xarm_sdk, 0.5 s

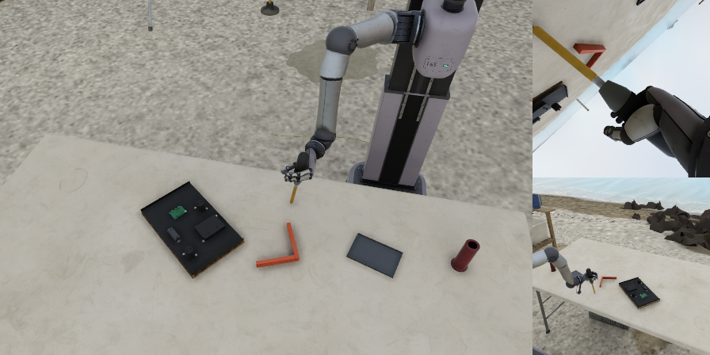R 574 -423 160, 55 -83 -10, 83 56 -4, 14, tips 13 16 104, 17 43 105, 3 43 105, -11 43 102. Base. Camera 1402 -296 1125, -64 -15 -76, -21 98 -1
arm.set_servo_cartesian([573.6, -423.2, 160.1, -159.4, 84.1, 144.4])
arm.set_gripper_position(151)
arm.move_thumb(12.8, 16.3, 104.2)
arm.move_index(17.4, 43.3, 105.5)
arm.move_middle(3.2, 43.1, 105.2)
arm.move_ring(-10.8, 42.5, 102.5)
base.move(0.0, 0.0, 0.0)

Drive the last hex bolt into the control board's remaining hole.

arm.set_servo_cartesian([573.8, -423.3, 160.1, -160.1, 84.2, 143.6])
arm.set_gripper_position(0)
arm.move_thumb(13.7, 28.6, 102.8)
arm.move_index(17.5, 38.0, 103.0)
arm.move_middle(3.2, 41.0, 104.2)
arm.move_ring(-10.8, 38.5, 102.5)
base.move(0.2, 0.0, 0.0)
